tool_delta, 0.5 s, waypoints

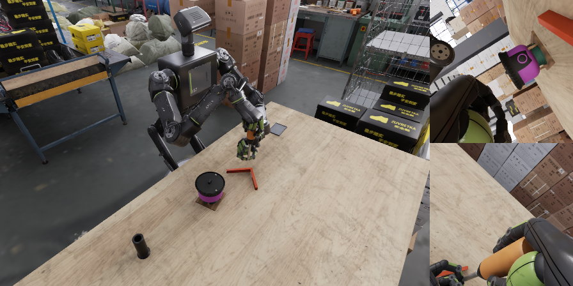R 147 583 778, 2 100 -1, 82 -2 -57, 28, tips 14 24 124, 24 67 125, 6 67 125, -10 43 56, -21 41 51. L 142 743 771, 4 15 -99, 100 3 4, 0, tips 18 -39 106, 19 -52 108, 6 -45 64, -10 -42 58, -22 -42 52. Base. Camera 884, -1 64 77, 100 1 0

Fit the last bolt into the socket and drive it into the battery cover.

R500501495500499500485t503521494i498488496m500491497r500500500l501499501 L500501500t500497499i500504497m500500500r500500500l501501500 B500500500
